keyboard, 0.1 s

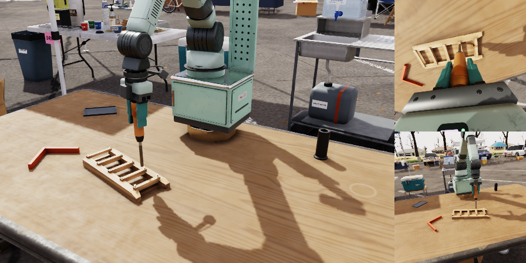R -178 416 1029, -3 100 -4, 69 -1 -73, 34. Camera 616, 0 40 92, 100 0 0

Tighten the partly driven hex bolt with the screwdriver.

> d2 f2 w2 x34
